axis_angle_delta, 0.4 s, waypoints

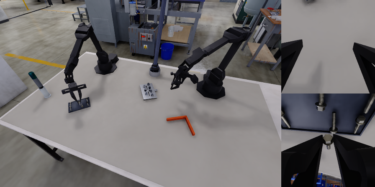R 533 -394 53, 35 30 -89, -75 66 -7, 13. L 238 192 113, 1 -32 -95, -100 0 -1, 66. Camera 967 231 738, -66 -25 -71, -34 94 -2

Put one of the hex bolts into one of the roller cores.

right position: -3.9 7.1 2.2; rotation: -0.45 -0.20 0.87 26.3; gripper: 0.9
left rotation: 0.59 0.81 0.04 0.1
